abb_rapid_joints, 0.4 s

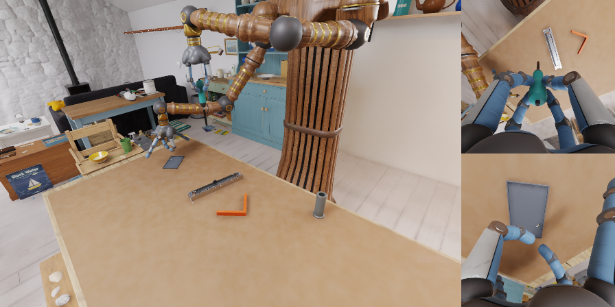R joints 44 30 -26 77 9 -103 72, 668 -565 80, -1 -8 -100, -2 -100 8, 17, tips 0 -22 163, 146 0 157, 0 14 163, -146 0 158. L joints -1 94 -79 82 93 -101 5, 611 -213 502, -1 0 -100, -19 98 0, 29, tips 0 23 178, 24 0 178, -2 -26 178, -24 2 178. Torso joints 454. Base. Camera 1251 656 737, -59 -64 -49, -71 70 -7
T_ROB_R: MoveAbsJ [44.1,30.3,-26.4,77.0,8.7,-103.2,72.5], vmax, fine, tool0;
T_ROB_R: g_MoveTo 17.0;
T_ROB_R: Set_thumb [0.0,-22.3,162.8];
T_ROB_R: Set_index [146.3,0.1,157.3];
T_ROB_R: Set_middle [0.2,14.3,162.9];
T_ROB_R: Set_ring [-145.9,-0.2,157.6];
T_ROB_L: MoveAbsJ [-1.4,93.7,-79.3,82.4,92.6,-101.1,5.3], vmax, fine, tool0;
T_ROB_L: g_MoveTo 29.1;
T_ROB_L: Set_thumb [0.0,23.1,177.7];
T_ROB_L: Set_index [24.1,-0.5,177.5];
T_ROB_L: Set_middle [-2.0,-25.6,177.6];
T_ROB_L: Set_ring [-24.4,1.8,178.3];
Set_torso [453.7];
Set_base [0.0,0.0,0.0];

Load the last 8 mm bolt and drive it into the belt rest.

T_ROB_R: MoveAbsJ [44.7,29.4,-27.6,74.7,8.4,-99.5,72.9], vmax, fine, tool0;
T_ROB_R: g_MoveTo 0.0;
T_ROB_R: Set_thumb [0.0,-4.5,151.3];
T_ROB_R: Set_index [139.7,0.1,163.5];
T_ROB_R: Set_middle [0.2,-10.7,143.0];
T_ROB_R: Set_ring [-138.8,-0.2,163.2];
T_ROB_L: g_MoveTo 14.1;
T_ROB_L: Set_thumb [1.0,-6.9,158.0];
T_ROB_L: Set_index [-16.6,-1.9,147.6];
T_ROB_L: Set_middle [-1.5,14.6,148.9];
T_ROB_L: Set_ring [18.7,2.4,145.2];
